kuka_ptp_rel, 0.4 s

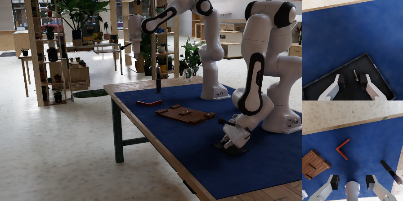R joints 0 -1 -10 120 0 61 0, 591 -454 330, 0 0 -100, -17 -99 0, 50. L joints -37 22 12 150 135 35 4, 443 482 21, 67 -18 -72, -26 -96 0, 28. Camera 1180 1678 610, -30 -92 -26, -95 32 -3

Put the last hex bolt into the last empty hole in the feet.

L: PTP_REL {A1 0.12, A2 0.49, A3 -0.10, A4 -0.27, A5 -0.01, A6 -0.06, A7 -0.25}
